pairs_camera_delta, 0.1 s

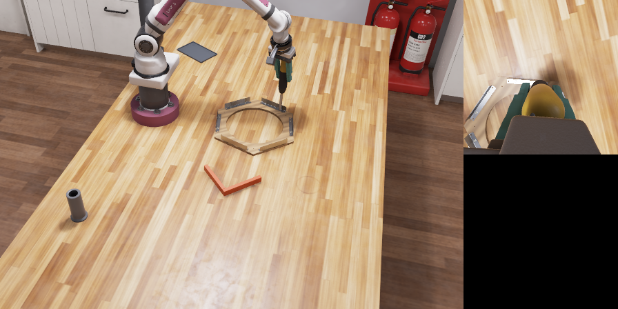R 179 -268 1749, 14 56 82, 83 38 -40, 31. Camera 1107, 2 -75 -66

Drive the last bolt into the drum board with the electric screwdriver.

position x=+0 y=+2 z=+2 rotation rx=+0.0 ry=+0.0 rz=+0.1 grip=-31
